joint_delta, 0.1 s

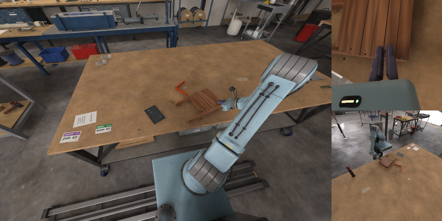R joints 55 44 -2 112 59 69 9, 461 -318 82, 71 42 -56, 50 -86 0, 6. Torso joints 456. Base. Camera 13 170 675, 60 -12 -79, -20 -98 0

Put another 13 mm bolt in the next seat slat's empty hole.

R500506500497503499497494
